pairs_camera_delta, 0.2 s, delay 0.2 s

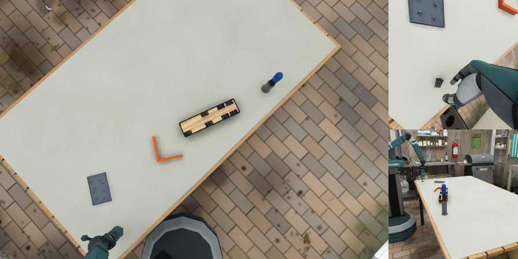R -378 526 1271, -23 68 70, 50 -54 68, 18, tips 15 24 124, 16 70 126, 6 43 74. Base. Camera 1386, 1 -11 -99

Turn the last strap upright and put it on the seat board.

position x=-6 y=+3 z=+6 rotation rx=-6.5 ry=+13.5 rz=+8.9 grip=+1 thumb thumb_x=+0 thumb_y=+0 thumb_z=+0 index index_x=+0 index_y=+0 index_z=+0 middle middle_x=+0 middle_y=+0 middle_z=+0 | base forward=+0 left=+0 turn_left=+0.0
